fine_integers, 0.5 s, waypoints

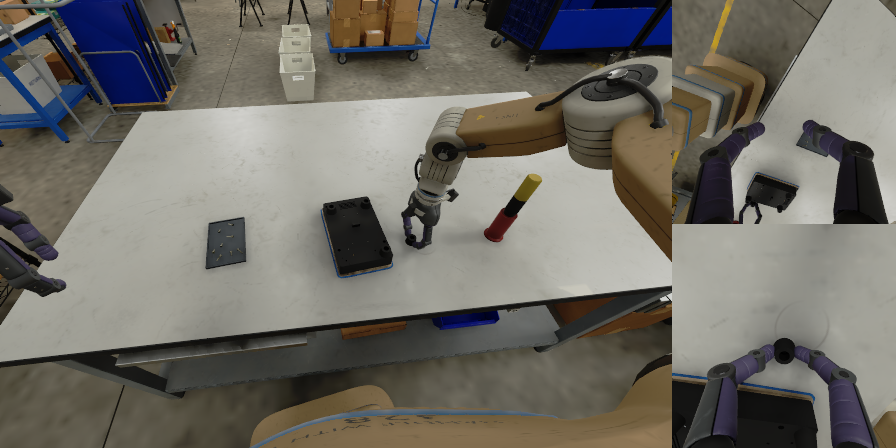R 458 -321 17, 0 2 -100, -99 -12 -1, 19, tips 0 -18 146, 0 18 147. L 370 290 277, 0 1 -100, 90 43 0, 44, tips 0 30 146, 0 -30 146. Base. Head -15 50. Camera 98 -20 584, 62 -17 -77, -26 -97 0
45780,-32111,1740,-23321,20768,164,1931,0,-1762,14581,0,1828,14656,37020,29042,27703,-16675,-26557,-54,4392,0,3024,14600,0,-3028,14640,0,0,0,-2613,8735

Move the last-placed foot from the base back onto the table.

45698,-32160,1685,-23324,20783,185,2421,0,-2109,14595,0,2141,14664,37003,29042,27717,-16678,-26562,-38,4391,0,3109,14591,0,-3030,14616,-1,2,0,-2594,8735
